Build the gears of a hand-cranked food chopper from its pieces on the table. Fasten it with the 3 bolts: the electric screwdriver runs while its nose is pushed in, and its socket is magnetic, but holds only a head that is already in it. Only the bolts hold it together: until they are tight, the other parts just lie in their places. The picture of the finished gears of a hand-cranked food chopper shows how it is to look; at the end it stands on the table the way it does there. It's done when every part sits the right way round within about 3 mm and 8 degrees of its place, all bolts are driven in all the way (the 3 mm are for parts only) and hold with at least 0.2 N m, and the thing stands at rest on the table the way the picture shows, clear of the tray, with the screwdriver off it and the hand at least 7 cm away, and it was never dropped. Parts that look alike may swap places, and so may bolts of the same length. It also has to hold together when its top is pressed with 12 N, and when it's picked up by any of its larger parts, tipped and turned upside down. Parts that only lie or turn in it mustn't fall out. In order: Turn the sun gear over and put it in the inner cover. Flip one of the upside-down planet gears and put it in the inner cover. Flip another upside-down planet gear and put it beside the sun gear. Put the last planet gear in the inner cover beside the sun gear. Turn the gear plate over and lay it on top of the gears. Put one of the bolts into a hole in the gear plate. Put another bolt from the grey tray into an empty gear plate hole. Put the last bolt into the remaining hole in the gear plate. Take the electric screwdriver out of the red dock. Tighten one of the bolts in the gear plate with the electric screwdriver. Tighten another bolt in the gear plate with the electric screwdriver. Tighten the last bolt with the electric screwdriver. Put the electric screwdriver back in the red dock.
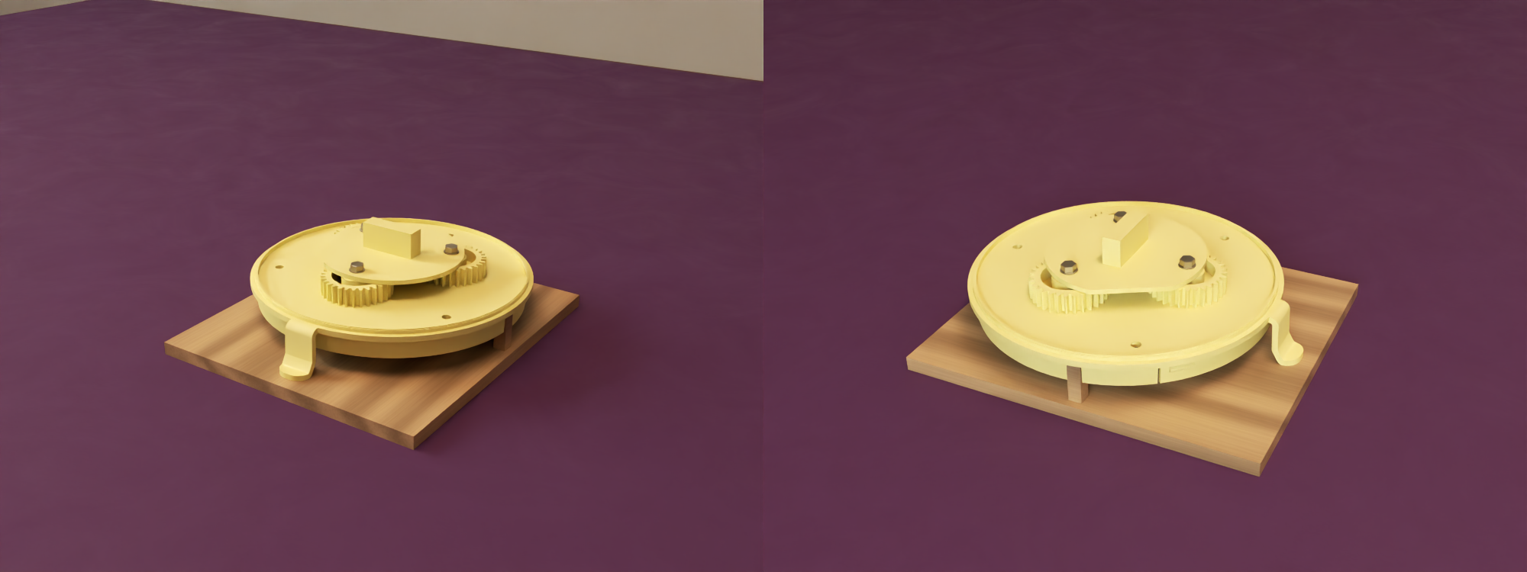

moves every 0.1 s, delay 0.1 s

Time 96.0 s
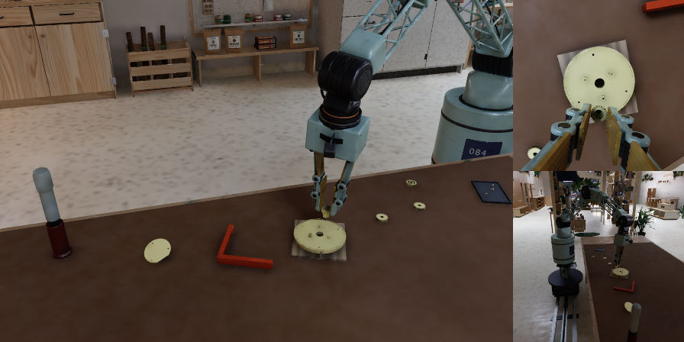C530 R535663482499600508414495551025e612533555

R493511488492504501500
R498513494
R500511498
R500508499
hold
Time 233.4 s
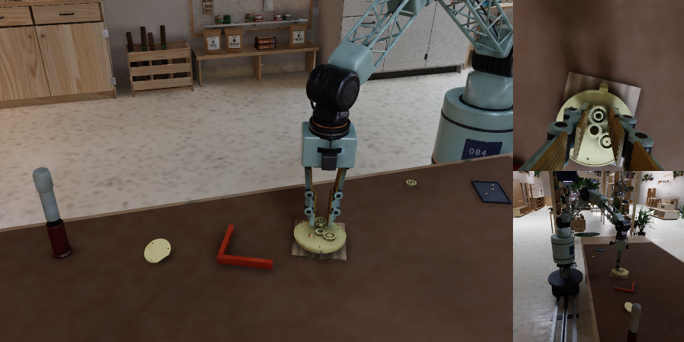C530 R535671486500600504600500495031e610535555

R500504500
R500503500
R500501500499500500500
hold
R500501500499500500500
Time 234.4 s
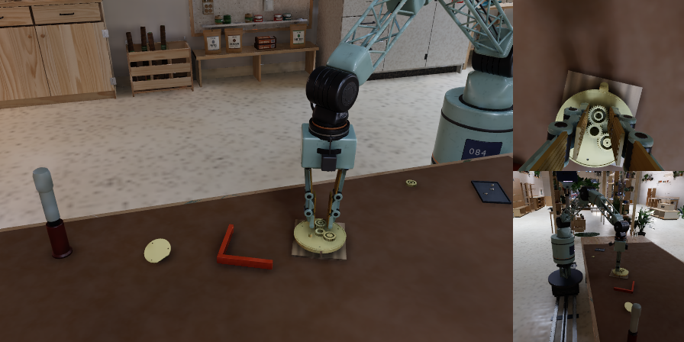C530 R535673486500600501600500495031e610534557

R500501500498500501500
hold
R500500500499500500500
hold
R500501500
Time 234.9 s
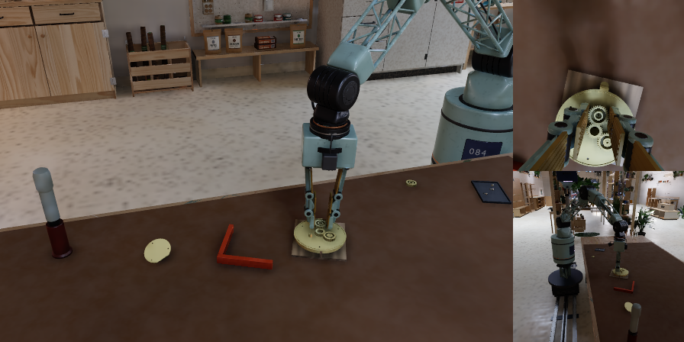C530 R535673486499600499600501495031e610533557

R500501500501500500500
hold
R500501500
hold
hold
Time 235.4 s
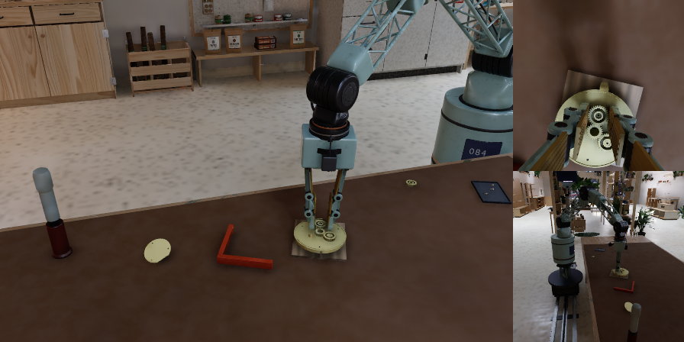C530 R535673486499600500600501495031e610534557

hold
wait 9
R500501500500498500500
hold
R500502500
hold
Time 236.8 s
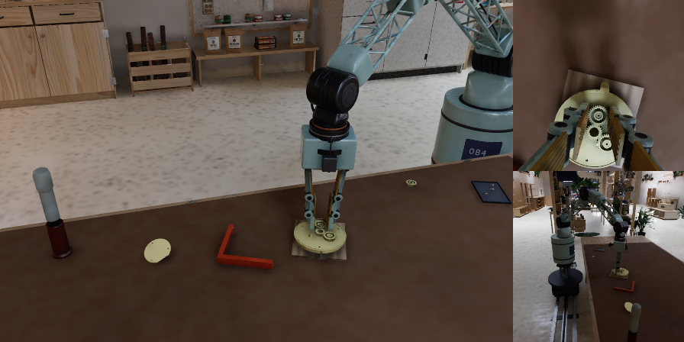C530 R535674486499600500600501497031e610534557

hold
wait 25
R500500500500500500514
R500500500500500500507
hold
hold
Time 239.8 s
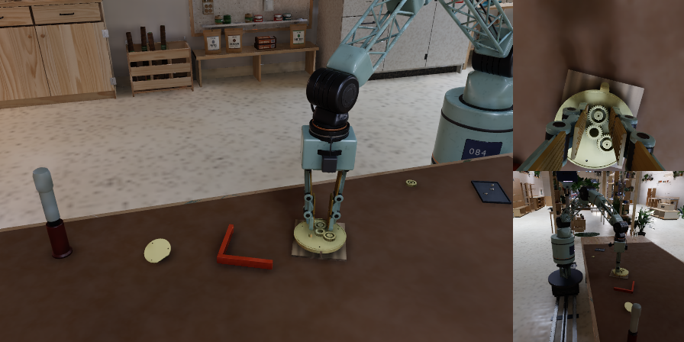C530 R535674486499600500600501497038e610534557

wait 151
R500498500
R501494501
R502488502500499500506
R507485506501498500500
R514485512501496499500
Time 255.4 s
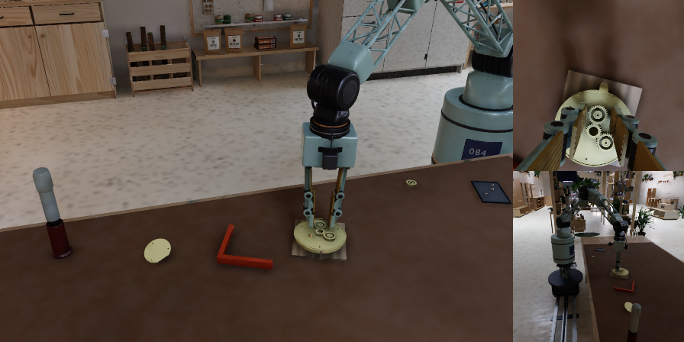C530 R536671486499600500600501498040e612530558

R524489520501492499500
R532495528501490499500
R538499531501488498500
R540500532501488498500
R541501532501488498500
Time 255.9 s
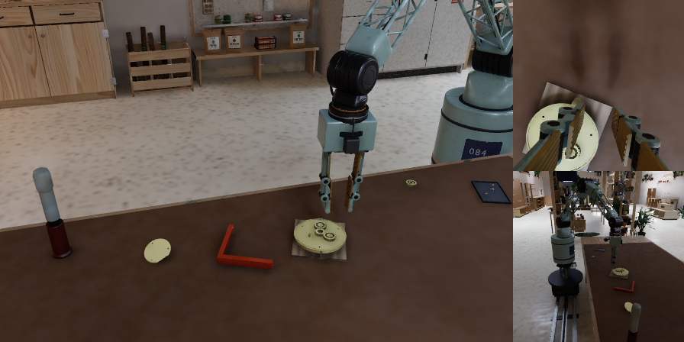C530 R551668499500600500599500515044e621513566

R541501532501487498500
R541501533502487498500
R541501533502488498500
R541501534501488497500
R541501534501487497500
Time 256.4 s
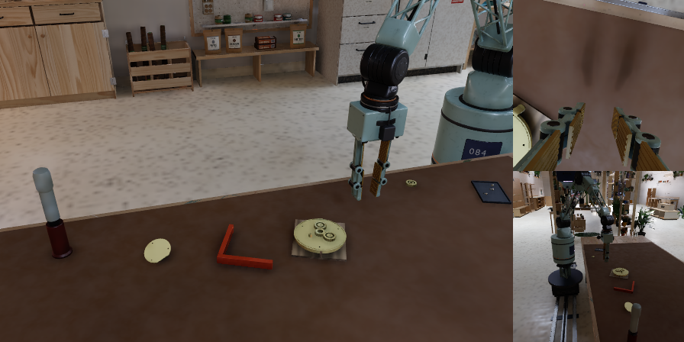C530 R573668517499600500593501537044e632498575

R541500533501487498500
R541500532501487498500
R541500534501487498500
R540500534501488499500
R539501532501488499500
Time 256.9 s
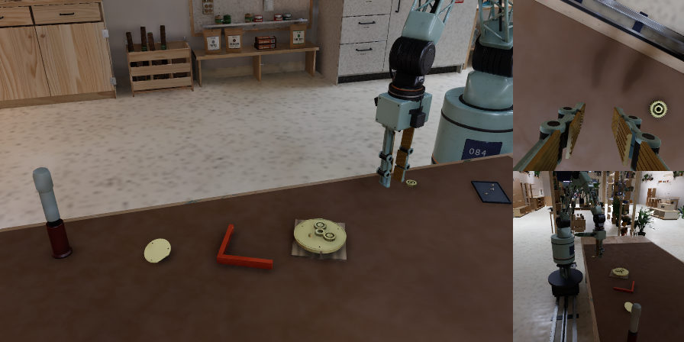C530 R592669533500600499583501556044e641489582

R538503529501488498500
R531506524502490498500
R523508519502492498500
R513510512501495498500
R506511506
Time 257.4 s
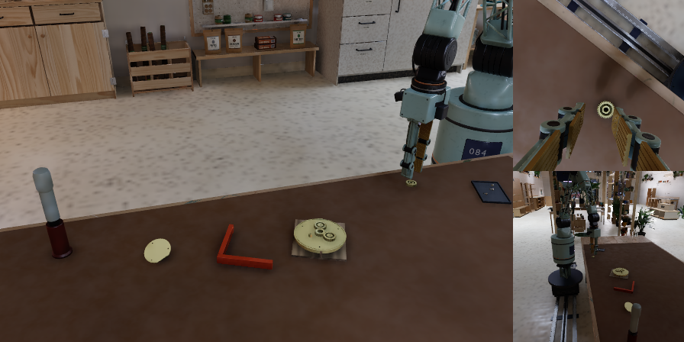C530 R610671548500600499569501572044e649482588

R502508502501500499500
R500504500
R499501500
hold
hold
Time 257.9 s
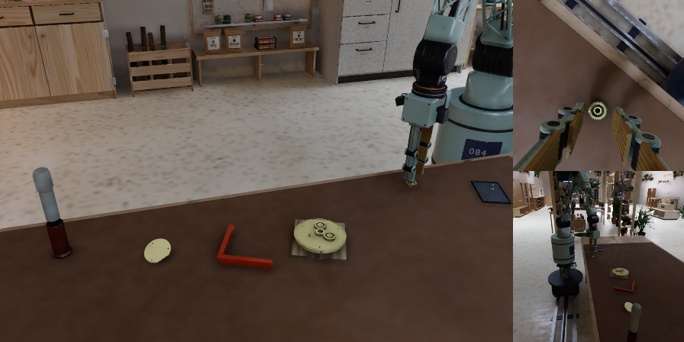C530 R611674548501600499569500573044e647484586

hold
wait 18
R500501500
R500502500
R500506499
R500511499
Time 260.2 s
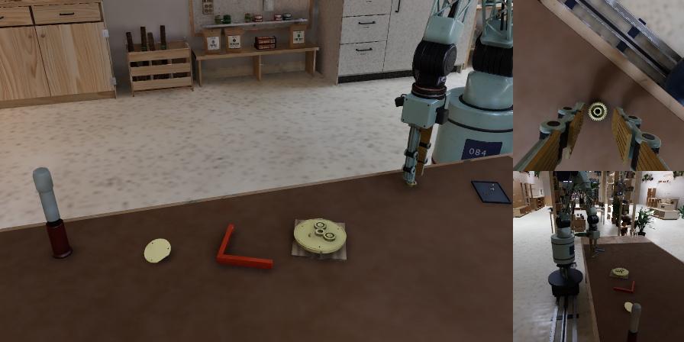C530 R611675548501600499569500573044e647485585

R499513499
R499511500
R500507500
R500504500
R500502500
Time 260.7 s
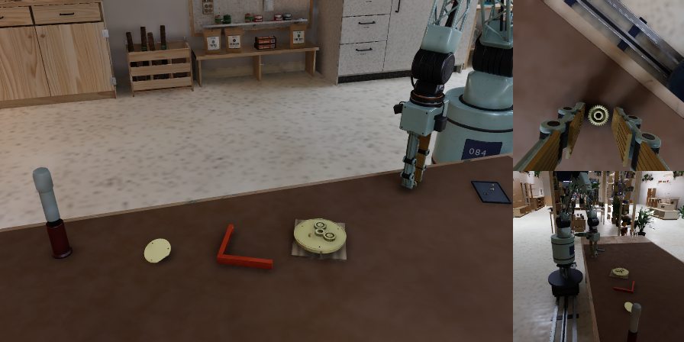C530 R611680548501600500569500573044e644488582

hold
R500500500500500500479
hold
hold
hold
hold
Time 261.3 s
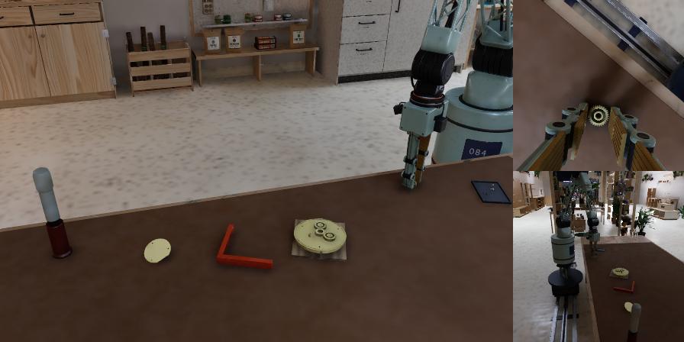C530 R611681548501600500569500573031e644488582

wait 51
R500499500
R500495500
R500488499
R500478500
R500475500
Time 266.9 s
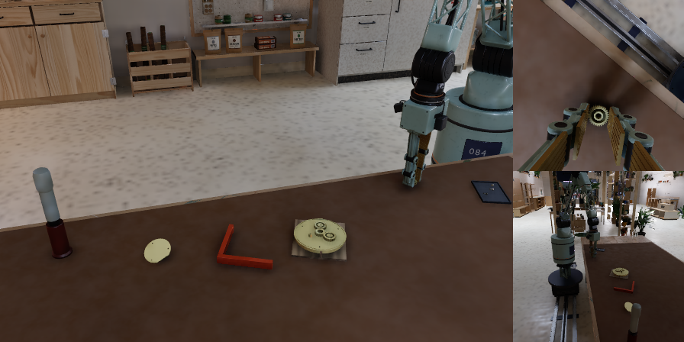C530 R611677548501600499569500573031e647485585

R500482500
R500492500
R500498500
hold
hold
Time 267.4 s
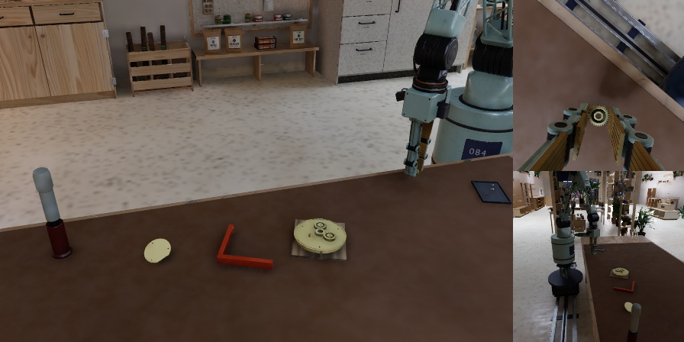C530 R611670548501600500569500573031e649482588

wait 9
B500499501
B502495505
B506490511
B510483518
B513476525
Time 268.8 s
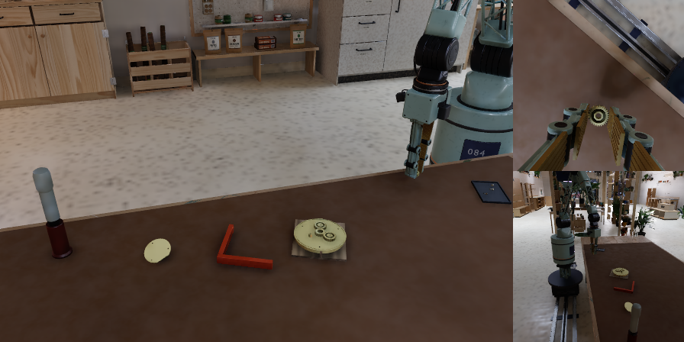C530 R610670544500600499567500575031e647482585

B516470532
B518464538
B519458542
B521452547
B522447552
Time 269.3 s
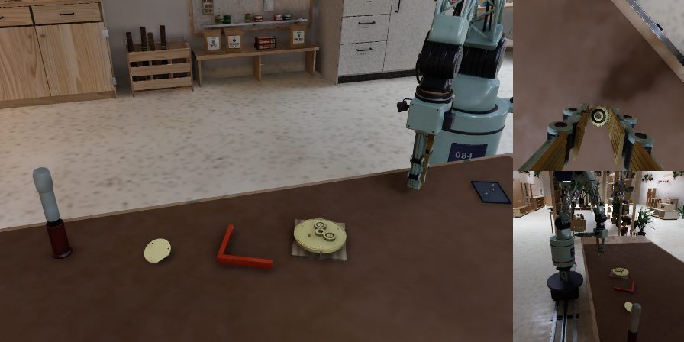C530 R606670526500600500555500583031e637482572

B520442555
B519438557
R500500500499500499500 B518435559
B515432562
B511431562
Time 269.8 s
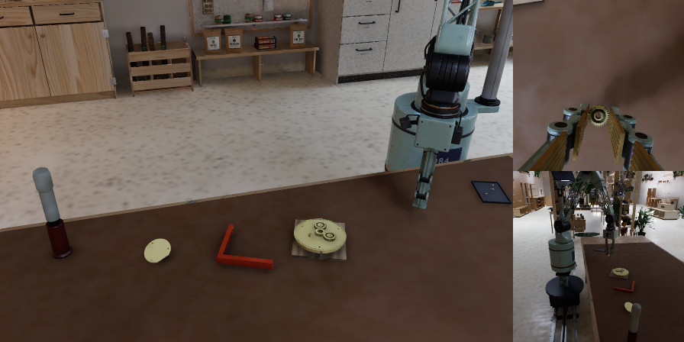C530 R602671505500600500538500592031e626482557

B509432561
B506433559
R500500500 B502435558
B499439555
B497443552
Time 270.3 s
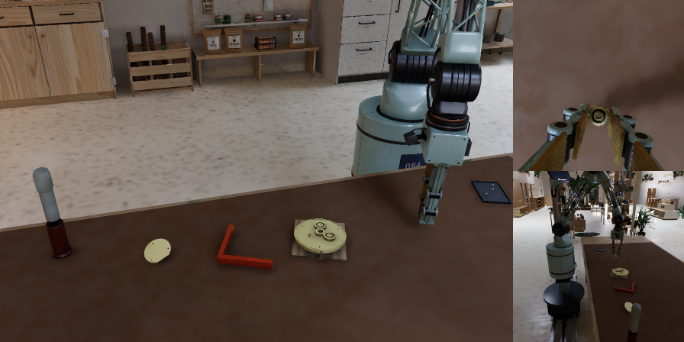C530 R600670486500600500515500599031e609482541

B495449547
B494454543
B494460537
B494467532
B494474525
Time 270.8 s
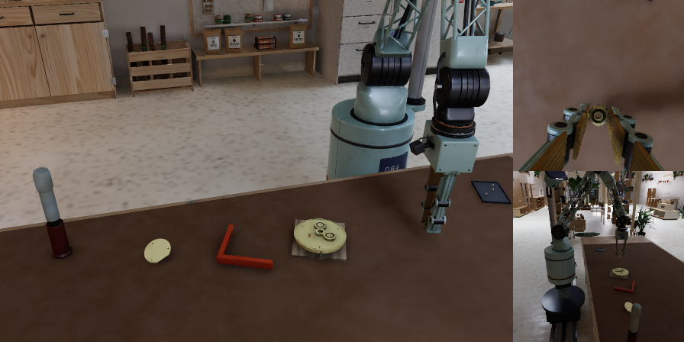C530 R600670479501600500501500600031e602482535

B495481519
B497488512
B498495506
hold
hold
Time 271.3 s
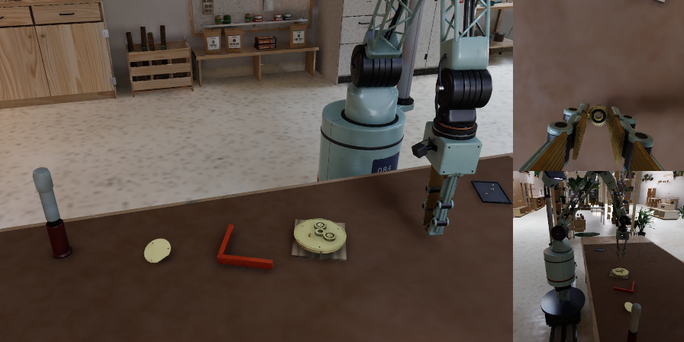C530 R601670478501600500496500600031e599482533

hold
hold
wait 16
R500499500
R499495500
R499488501
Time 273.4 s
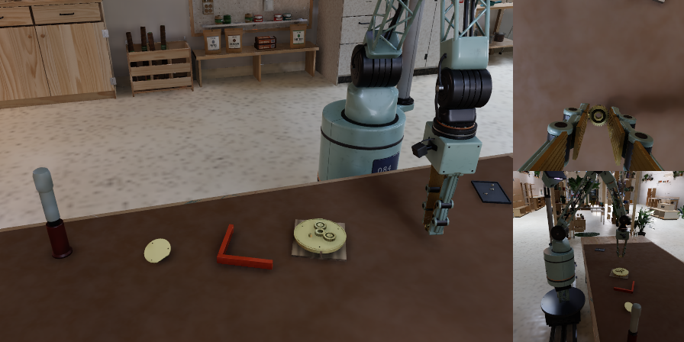C530 R601670478501600500496500600031e599481534

R496483501
R490480500500499500500
R480483498501498500500
R468489497501497500500
R457497497501497501500
